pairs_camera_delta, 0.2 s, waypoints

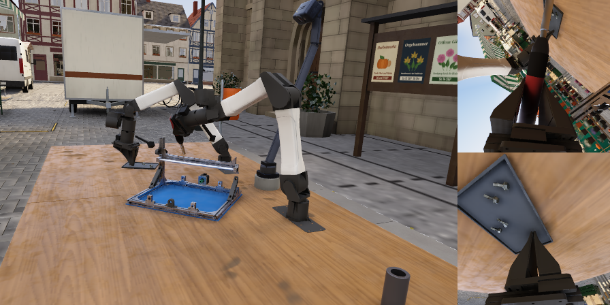R -431 49 1514, -20 95 25, -28 19 -94, 2. L -203 -87 1332, -83 9 56, -31 76 -58, 31. Camera 408, 5 -98 -21

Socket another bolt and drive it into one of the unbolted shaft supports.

R: position x=+0 y=-8 z=-2 rotation rx=-0.1 ry=+0.3 rz=+0.0 grip=-2 | L: position x=+0 y=+0 z=+0 rotation rx=+0.0 ry=+0.0 rz=-0.1 grip=-10
